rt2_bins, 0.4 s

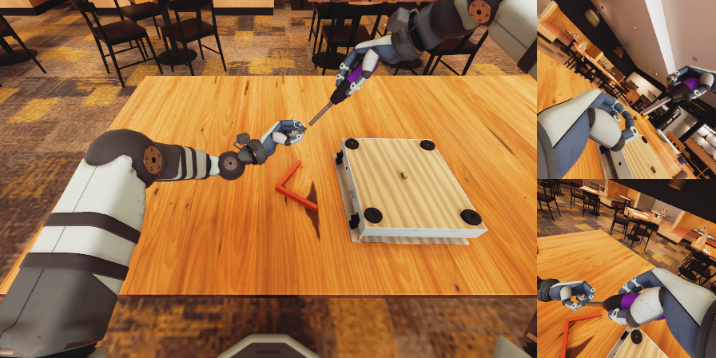R 603 -162 300, -15 46 -87, 97 25 -4, 25, tips 13 16 105, 17 53 105, 3 54 105, -11 48 102. L 590 -92 189, -14 -98 17, -99 13 -5, 0, tips 15 -33 90, 16 -43 92, 6 -36 57, -8 -35 51. Base. Head 0 50. Camera 133 -1 556, 64 0 -77, 0 -100 0

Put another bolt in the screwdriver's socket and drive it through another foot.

0 126 113 150 127 130 114 222 128 128 128 128 128 128 128 128 128 128 128 128 129 128 127 133 133 141 255 128 128 128 128 128 128 128 128 128 128 128 128 128 128 128 128 128
